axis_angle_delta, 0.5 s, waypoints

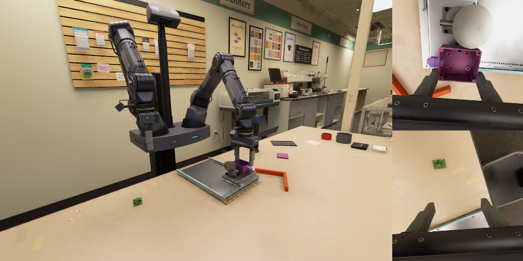R 372 -302 962, 0 0 -100, -95 31 0, 82. L 538 63 835, 0 0 -100, -100 -3 0, 65. Base. Camera 995 -544 1163, -78 58 -24, 61 79 -4

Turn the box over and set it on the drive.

right position: 0.0 0.0 0.0
left position: 0.0 -0.1 -0.3; rotation: 0.62 0.77 -0.17 0.2; gripper: 5.5
base: 0.0 0.0 0.0
